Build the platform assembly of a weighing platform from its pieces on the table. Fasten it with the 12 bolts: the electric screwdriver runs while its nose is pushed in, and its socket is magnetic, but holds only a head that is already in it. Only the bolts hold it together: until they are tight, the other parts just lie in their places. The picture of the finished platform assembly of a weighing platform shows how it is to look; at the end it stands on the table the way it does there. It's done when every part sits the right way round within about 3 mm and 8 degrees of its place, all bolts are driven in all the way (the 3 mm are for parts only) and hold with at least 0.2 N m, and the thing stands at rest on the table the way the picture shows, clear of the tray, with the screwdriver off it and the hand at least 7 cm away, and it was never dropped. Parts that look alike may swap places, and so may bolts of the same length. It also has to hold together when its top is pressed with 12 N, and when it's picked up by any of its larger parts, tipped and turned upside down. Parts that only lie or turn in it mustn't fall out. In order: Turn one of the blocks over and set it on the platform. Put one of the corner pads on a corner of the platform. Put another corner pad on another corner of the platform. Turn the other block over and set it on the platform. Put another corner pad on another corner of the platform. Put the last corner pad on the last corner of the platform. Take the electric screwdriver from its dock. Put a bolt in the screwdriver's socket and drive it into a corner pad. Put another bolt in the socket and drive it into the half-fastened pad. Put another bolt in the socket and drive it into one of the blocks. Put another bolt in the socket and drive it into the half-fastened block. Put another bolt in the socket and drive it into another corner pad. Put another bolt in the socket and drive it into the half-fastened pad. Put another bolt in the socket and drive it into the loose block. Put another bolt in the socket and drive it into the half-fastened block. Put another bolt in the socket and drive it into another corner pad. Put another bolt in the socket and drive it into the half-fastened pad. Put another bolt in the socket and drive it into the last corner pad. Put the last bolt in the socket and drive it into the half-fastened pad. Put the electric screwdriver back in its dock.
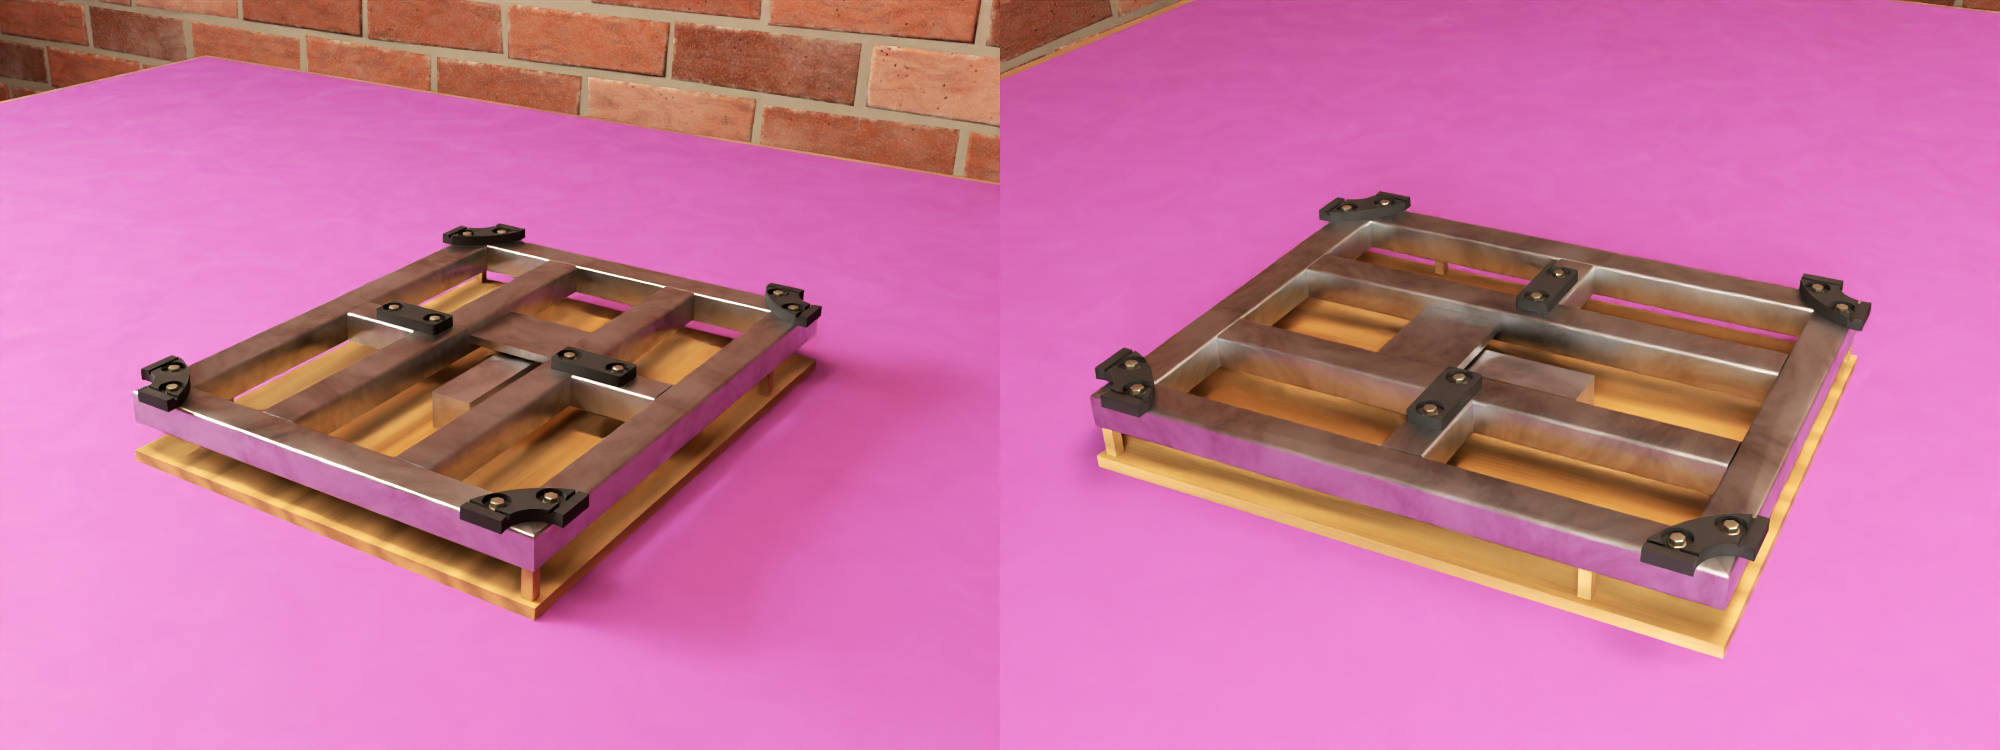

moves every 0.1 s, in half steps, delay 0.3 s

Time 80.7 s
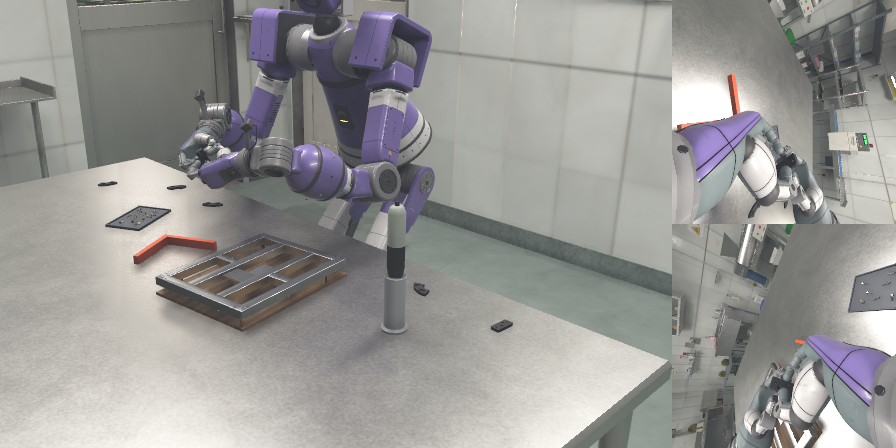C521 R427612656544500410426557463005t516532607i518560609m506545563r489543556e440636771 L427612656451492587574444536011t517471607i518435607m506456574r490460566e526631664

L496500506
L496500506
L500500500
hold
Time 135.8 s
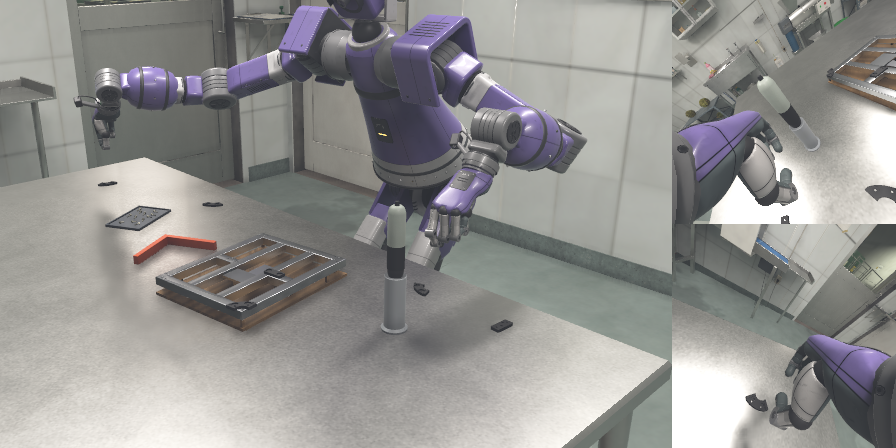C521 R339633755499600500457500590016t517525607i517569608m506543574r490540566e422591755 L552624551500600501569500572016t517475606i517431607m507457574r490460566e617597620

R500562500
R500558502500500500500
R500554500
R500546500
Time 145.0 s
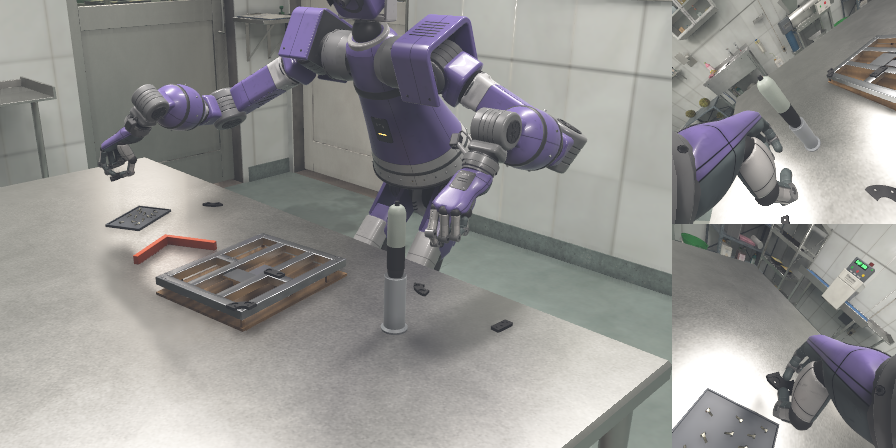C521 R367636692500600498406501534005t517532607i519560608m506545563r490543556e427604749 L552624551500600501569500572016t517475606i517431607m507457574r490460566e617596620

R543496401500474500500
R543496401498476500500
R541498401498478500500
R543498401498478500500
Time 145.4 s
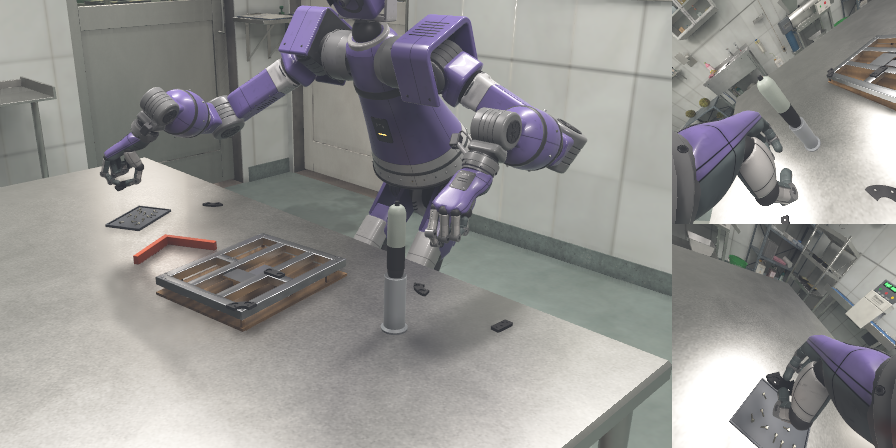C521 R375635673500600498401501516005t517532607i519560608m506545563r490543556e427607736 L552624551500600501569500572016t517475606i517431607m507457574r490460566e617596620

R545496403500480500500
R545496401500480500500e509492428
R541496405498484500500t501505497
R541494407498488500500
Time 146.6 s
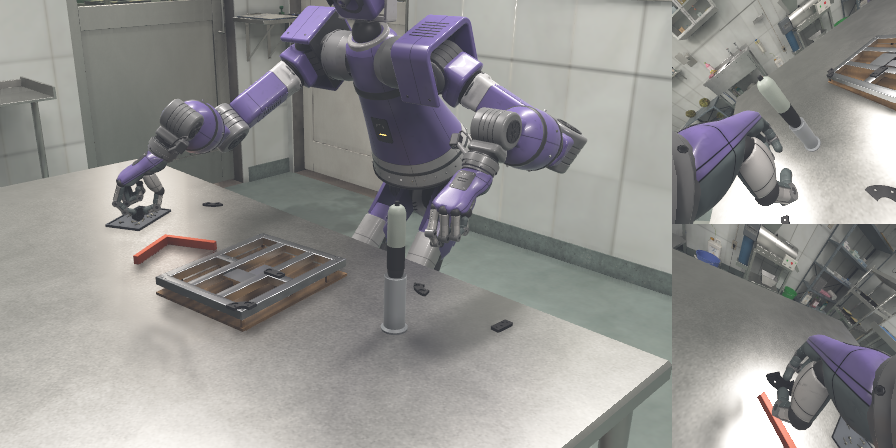C521 R399633616502600497402501480005t518532607i519560608m506545563r490543556e435604693 L552624551500600501569500572016t517475606i517431607m507457574r490460566e617597620

hold
B501502500
B502507500
B504514500
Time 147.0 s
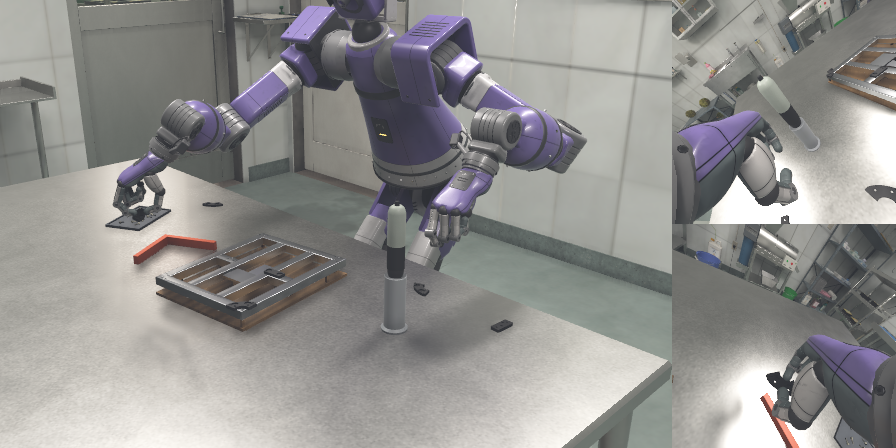C521 R400632614501600497402501481005t518532607i519560608m506545563r490543556e435604693 L552624551500600501569500572016t517475606i517431607m507457574r490460566e617597620

B506520500
B508525500
B509529500
B510532500
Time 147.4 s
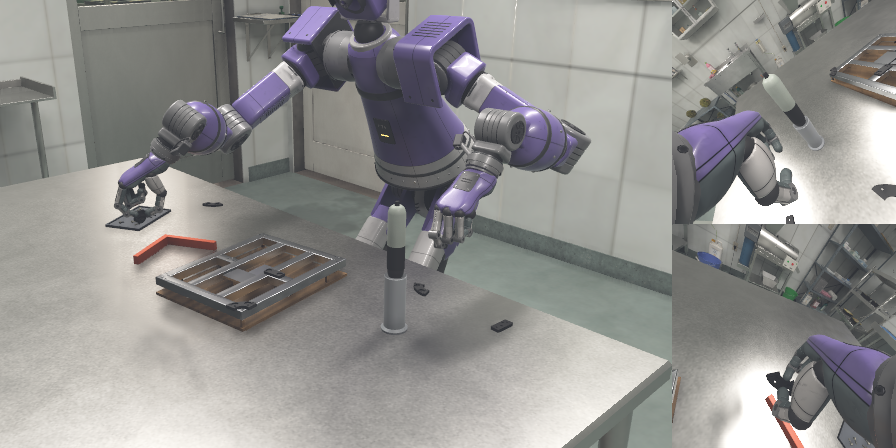C521 R402632611502600497402501481005t518532607i519560608m506545563r490543556e437604690 L554623547500600501569500572016t517475606i517431607m507457574r490460566e618597618

B511534500
B511535500
B511534500
B510532500
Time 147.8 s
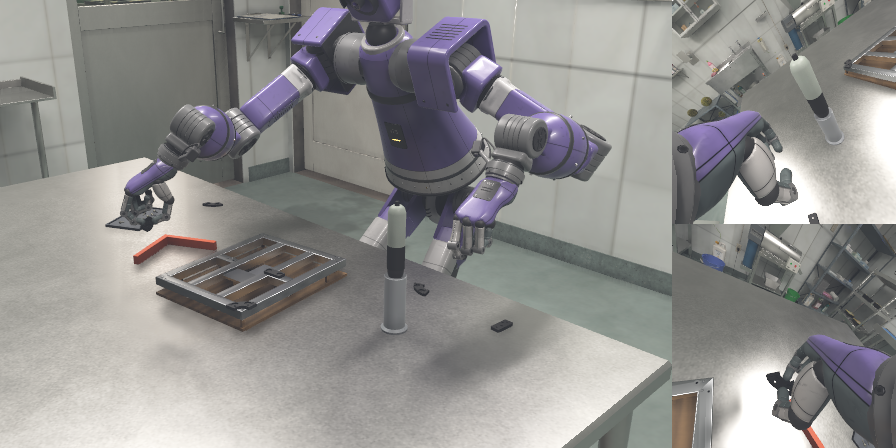C521 R408632599501600497402501481005t518532607i519560608m506545563r490543556e443604679 L561624535500600501569500572016t517475606i517431607m507457574r490460566e625597606

B509528500
B508525500
B506520500
B504513500
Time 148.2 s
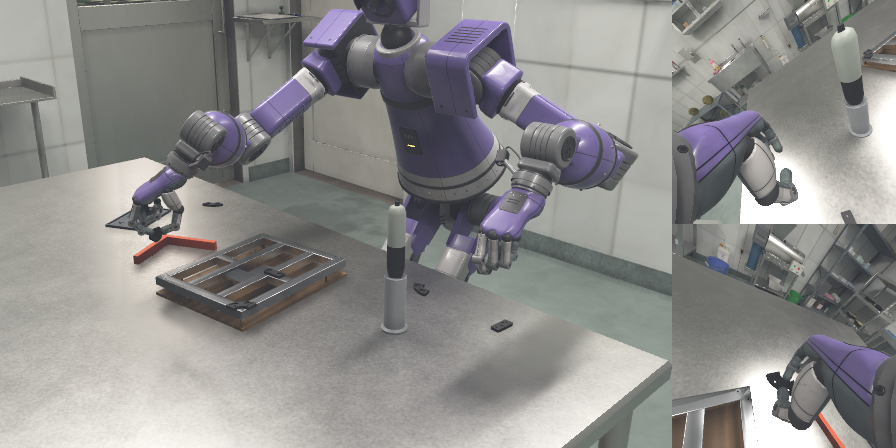C521 R416632585501600497402501481005t518532607i519560608m506545563r490543556e450604665 L568624522500600501569500572016t517475606i517431607m507457574r490460566e632597593

B502507500
hold
hold
hold
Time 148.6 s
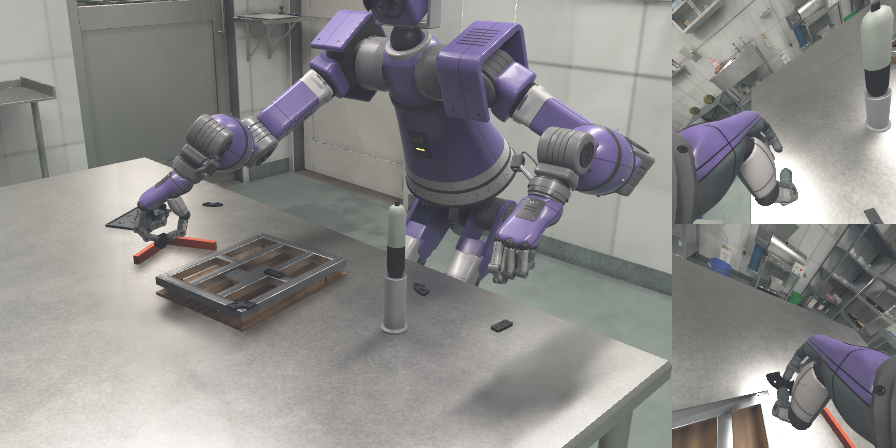C521 R420632578501600497402501481005t518532607i519560608m506545563r490543556e455604657 L572624514499600501569500572016t517475606i517431607m507457574r490460566e636597584

hold
hold
hold
hold
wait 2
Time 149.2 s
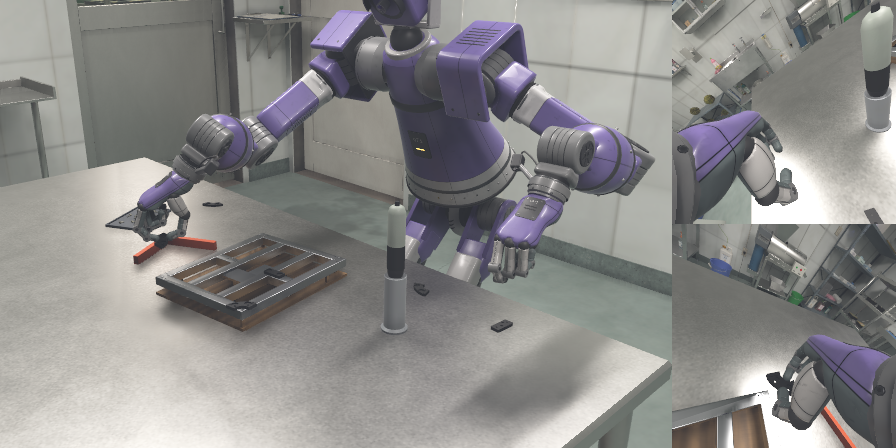C521 R420632578501600497402501481005t518532607i519560608m506545563r490543556e455604657 L572624515500600501569500572016t517475606i517431607m507457574r490460566e637597584

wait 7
Rt500505498
hold
hold
hold
Rt500506497
hold
hold
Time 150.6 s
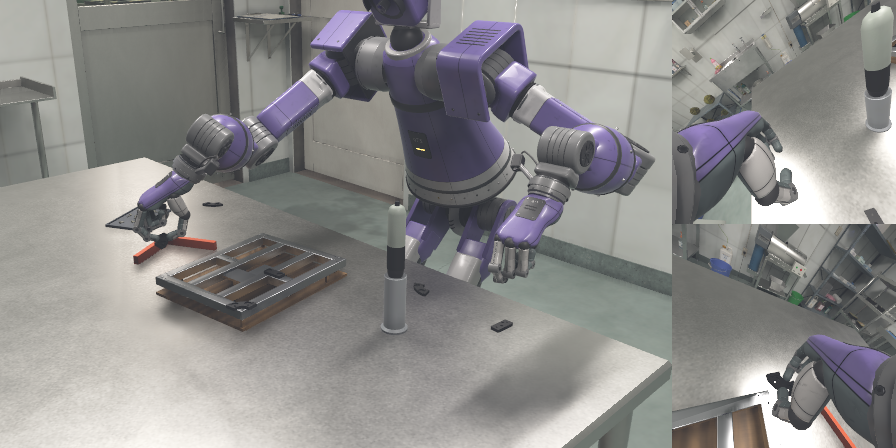C521 R420632578501600497402501481005t518532607i519560608m506545563r490543556e455604657 L572624515500600501569500572016t517475606i517431607m507457574r490460566e637597584

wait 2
R500510500
R500524498
R500538498
R500546500
R500548500
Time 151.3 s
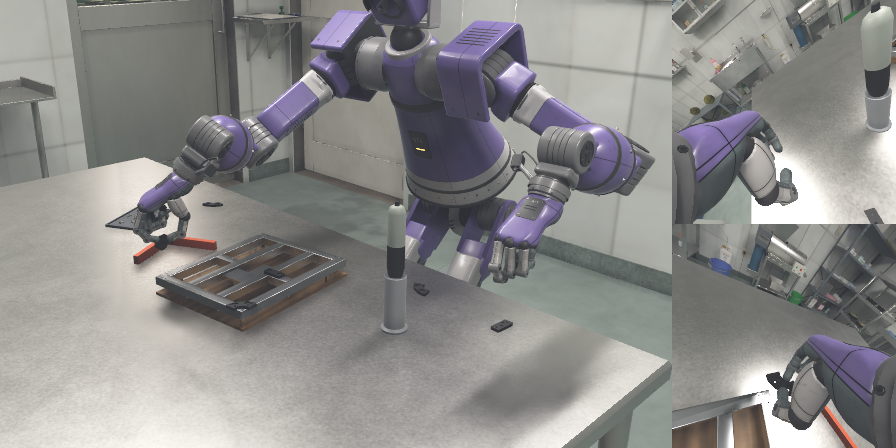C521 R420634578501600497402501481005t518532607i519560608m506545563r490543556e455604657 L572624515500600501569500572016t517475606i517431607m507457574r490460566e637597584

R500542500
R500538500
R500530500
R500518500
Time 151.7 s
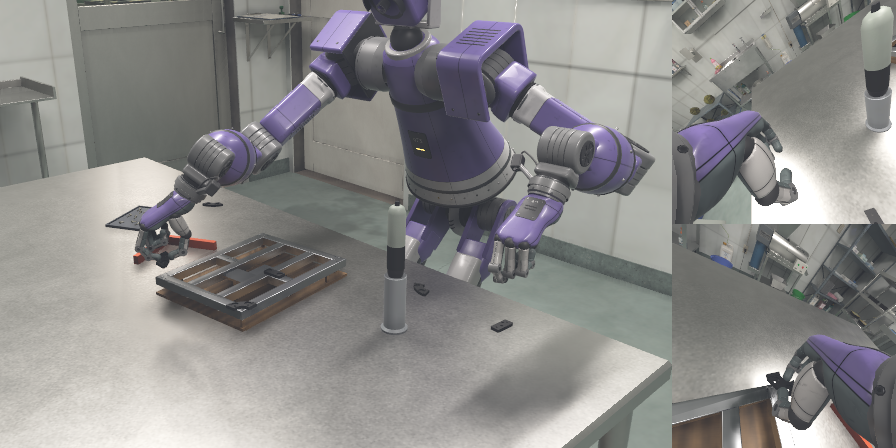C521 R420643578502600497402501480005t518532607i519560608m506545563r490543556e457607658 L572624515500600501569500572016t517475606i517431607m507457574r490460566e637597584

R500506502
hold
hold
hold
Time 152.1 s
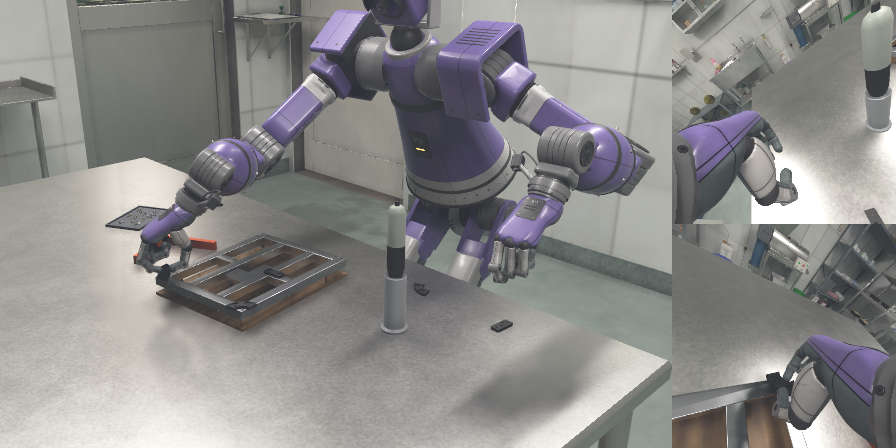C521 R420649578501600497402501481005t518532607i519560608m506545563r490543556e459609658 L572624515500600501569500572016t517475606i517431607m507457574r490460566e637597584

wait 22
R498500500494500496500
R498502500484500492500
R498502502480500488500
R498502502480500488500
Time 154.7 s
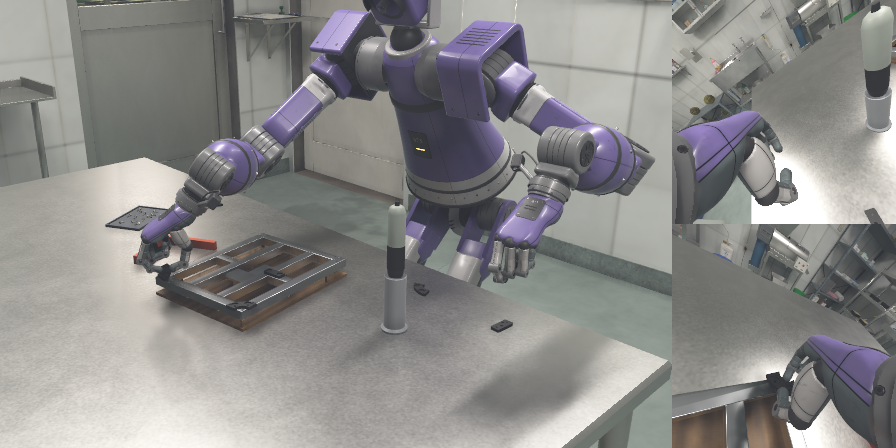C521 R420649578502600497402501480005t518532607i519560608m506545563r490543556e459609658 L572624515500600501569500572016t517475606i517431607m507457574r490460566e637597584

R498504502486500492500
R500506502
R500506500498500500500
R500506498
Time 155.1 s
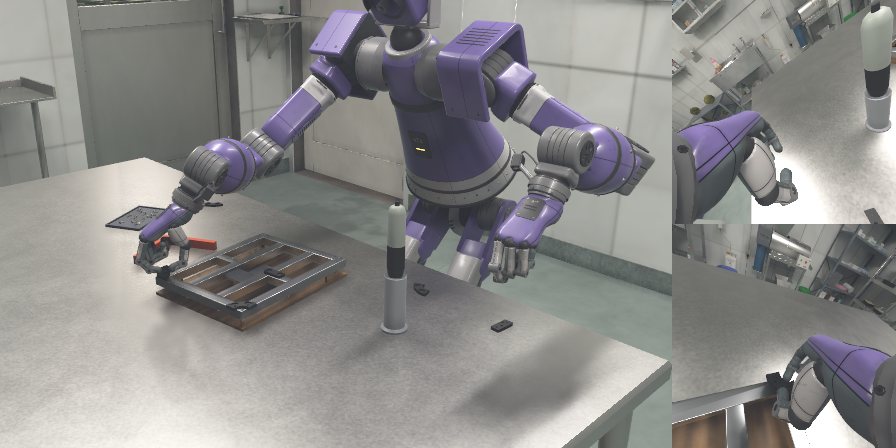C521 R419649578509598483402506480005t518532607i519560608m506545563r490543556e458612663 L572624515500600501569500572016t517475606i517431607m507457574r490460566e637597584

hold
R500504500
hold
hold
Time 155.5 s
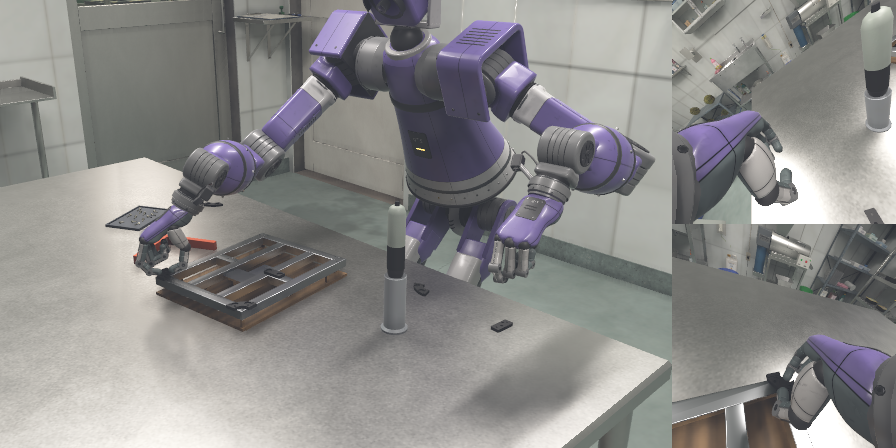C521 R419650578510598481402506480005t518532607i519560608m506545563r490543556e458613664 L572624515500600501569500572016t517475606i517431607m507457574r490460566e637597584

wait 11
Ri501493497
hold
hold
hold
hold
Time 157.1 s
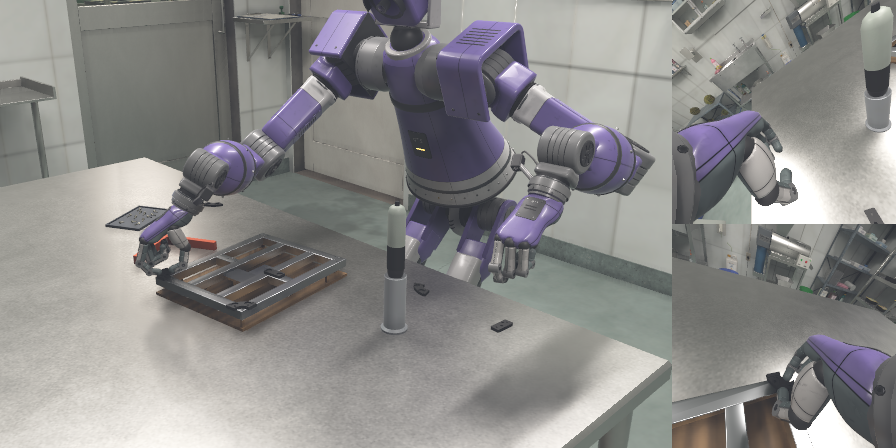C521 R419650578510598481402506480005t518532607i519560608m506545563r490543556e458613665 L572624515500600501569500572016t517475606i517431607m507457574r490460566e637597584

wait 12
Rt500504498i501496498 L498502498500498500500
Rt500501500i500499500 L496502494500490500500
Rt500499500i500501500 L494504490500480500500
Rt500498500i500502500 L492508488500466500500
R500502500t500497501i500503500 L492510484500452500500
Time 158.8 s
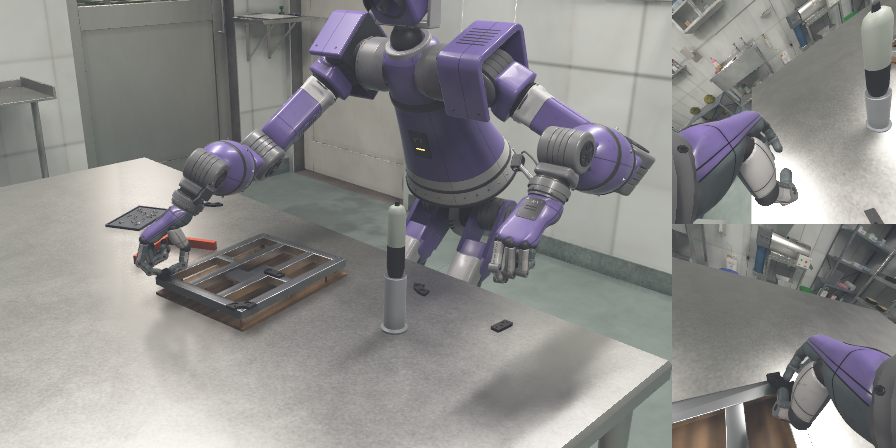C521 R419650578510598481402506480005t518532607i518560608m506545563r490543556e458613665 L572624515500600501569500572016t517475606i517431607m507457574r490460566e637597584

R500496500t500496501i499503500 L490510482500444500500
R500488500t500494501i499507500m500499503r500499503 L488512480498440500500
R500482500t499496500m500499507r500499505 L488514476498438500500
R500474500t499498499m500498507r500499505e488488500 L486514474500438500500
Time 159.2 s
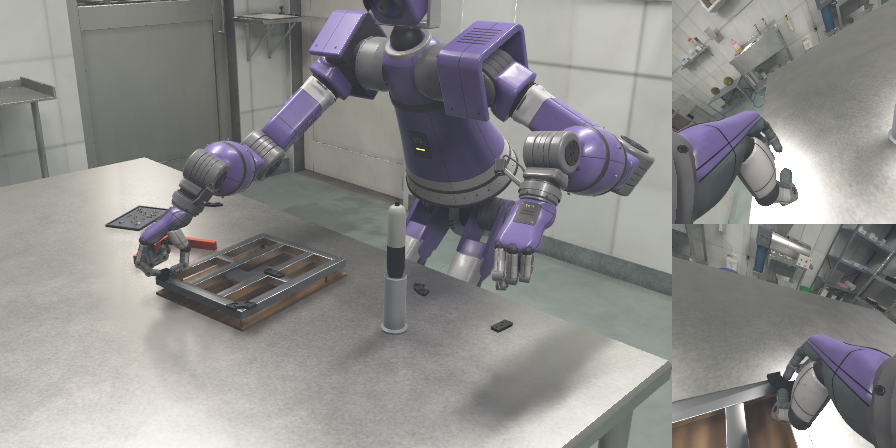C521 R419651578510598481402506480008t518530607i518562608m506545563r490543556e458613665 L570625512499600501548499588016t517475606i517431607m507457574r490460566e635596582

R498458502m500500506r500499506 L486514476500440500500
R498442514502498500500m500500505r500499505 L488512476500438500500e441522463
R497436538502492500500r500499504 L488512478500438500500
R493442562504484502500 L488512482500442500500
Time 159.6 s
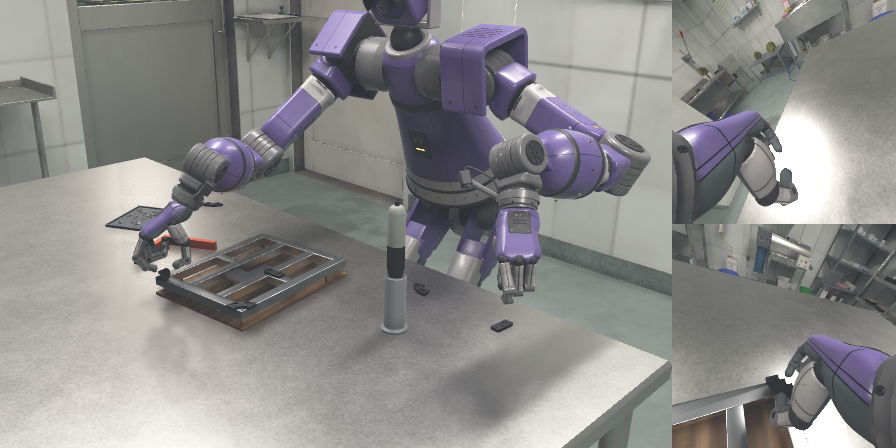C521 R420647578510598481402506480016t517525607i517568608m507543569r490542560e457612664 L568628507499600501505499600016t517475606i517431607m507457574r490460566e630594575

R491460584508476504500 L488510484500446498500
R489480594510470506500 L490508486500454498500
R489492600510462508500 L492508488500468500500
R489498598510456508500 L494508490498482500500
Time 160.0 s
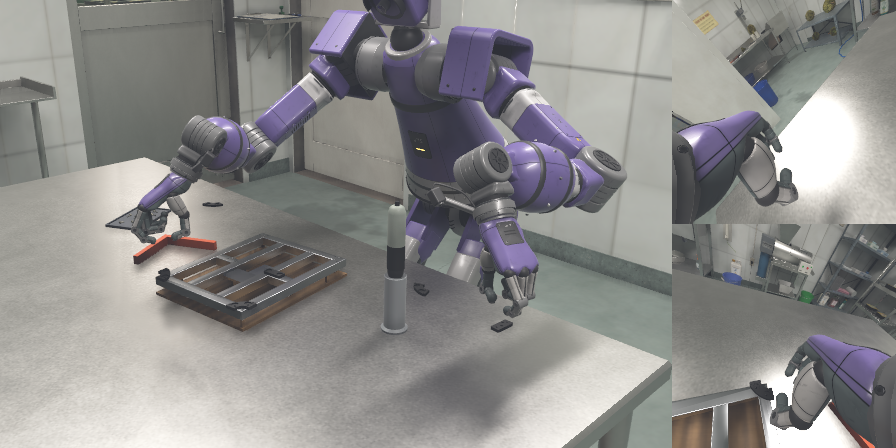C521 R419635583510598482403505476016t517525607i517569608m506543573r490541565e452610671 L565631502499600501465499594016t517475606i517431607m507457574r490460566e616600568

R491500600512456510500e482474616
R491500598510460510500
R491502586506468508500
R493502574504476506500
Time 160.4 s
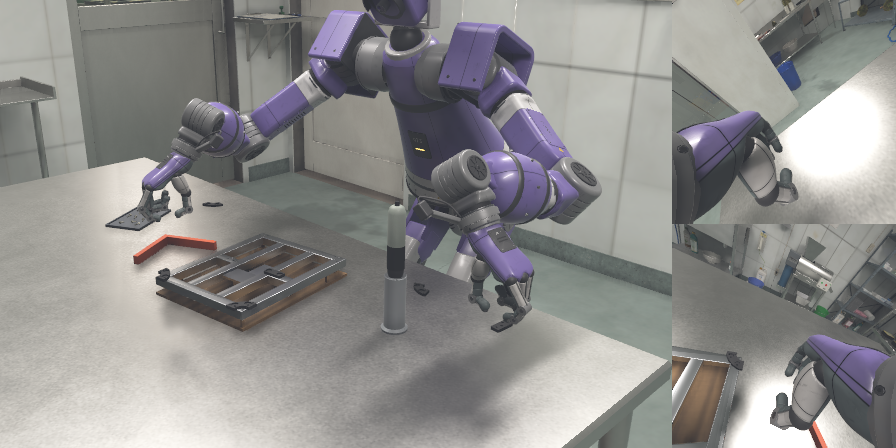C521 R416631606507599492413502450016t517525607i517569608m506543574r490540566e447609692 L563633499499600500438499579016t517475606i517431607m507457574r490460566e606604565

R495502560504484504500
R495502544502492500500
R496502522
hold
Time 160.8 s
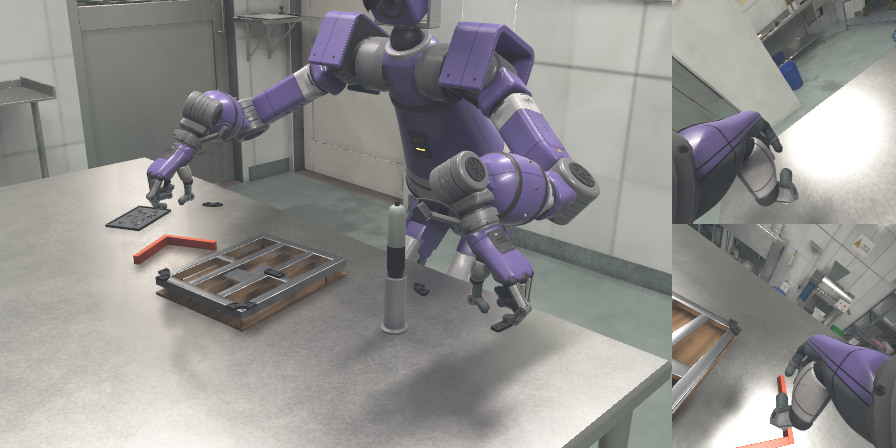C521 R415631625500600499428499431016t517525607i517569608m506543574r490540566e446602715 L563633499499600500438500578016t517475606i517431607m507457574r490460566e605604565

R500500500500500500500
hold
hold
B495498500
B485492500
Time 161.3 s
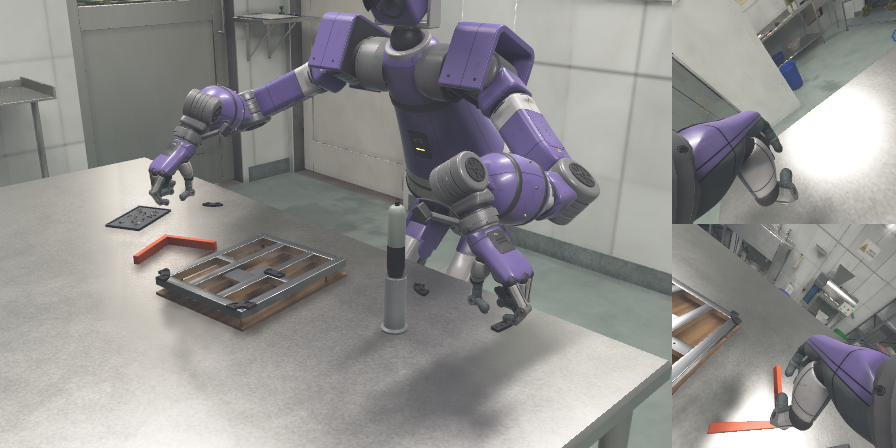C521 R414631631500600499431500428016t517525607i517569608m506543574r490540566e447599721 L563633499499600500438500578016t517475606i517431607m507457574r490460566e605604565

B471486500
L500494508500500500500 B459480500
B451476500
B447474500
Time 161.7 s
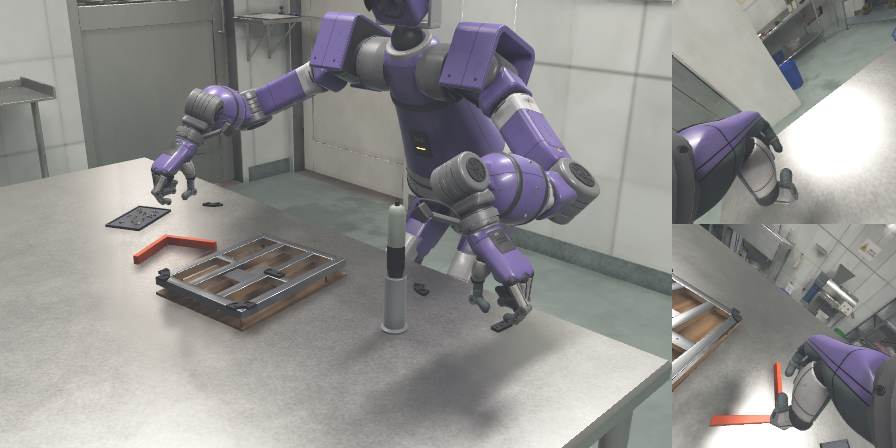C521 R415632633500600500431500428016t517525607i517569608m506543574r490540566e448599724 L564633501500600500438500578016t517475606i517431607m507457574r490460566e606604568

B449475500
L500502498 B454477500
R500500498 B463481500
B475488500
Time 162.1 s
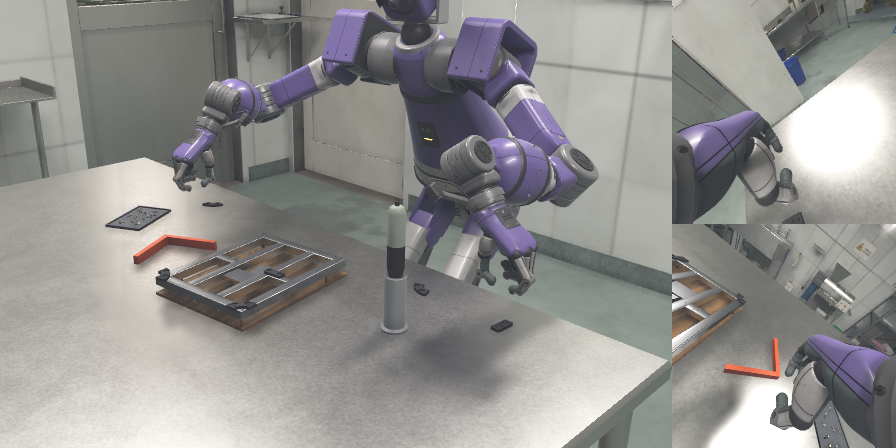C521 R423631658500600499431500428016t517525607i517569608m506543574r490540566e455599745 L572633526500600500438500578016t517475606i517431607m507457574r490460566e613604588

B488494500
hold
hold
hold
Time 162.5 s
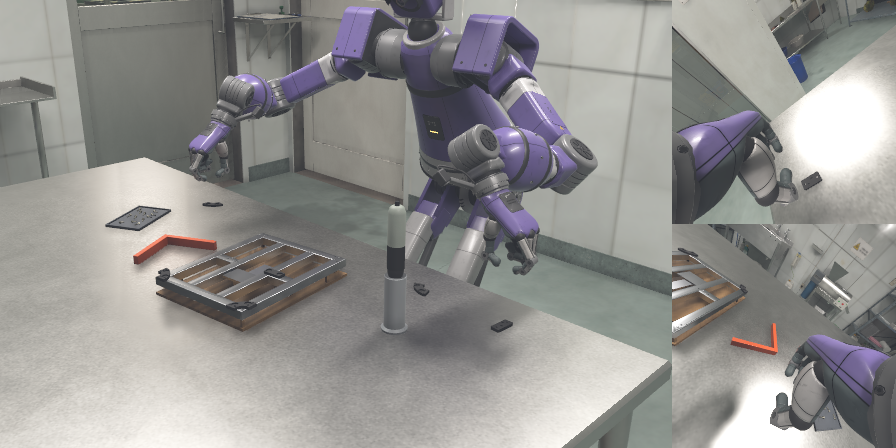C521 R428631674500600499431499428016t517525607i517569608m506543574r490540566e460599763 L577632542500600500438500578016t517475606i517431607m507457574r490460566e618604606

hold
hold
hold
hold
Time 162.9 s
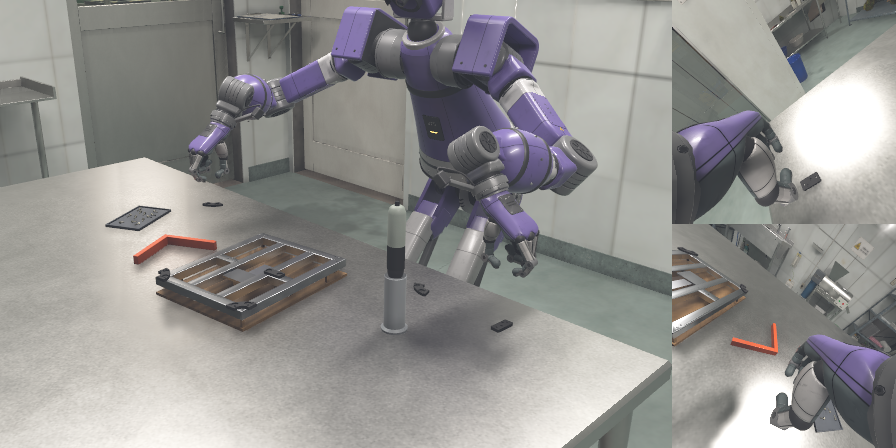C521 R427631673500600499431500428016t517525607i517569608m506543574r490540566e460599763 L576633541500600500438500578016t517475606i517431607m507457574r490460566e618604607

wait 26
L500504500
L500516500
L500530500
L500548500
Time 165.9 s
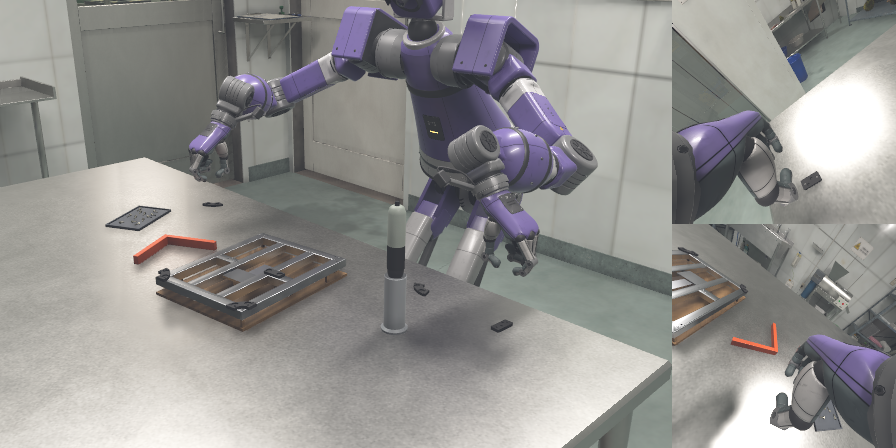C521 R427631673500600499431500428016t517525607i517569608m506543574r490540566e460599764 L577633541500600500438500578016t517475606i517431607m507457574r490460566e618604607

L500558500
L500560500
L500558500
L500552502
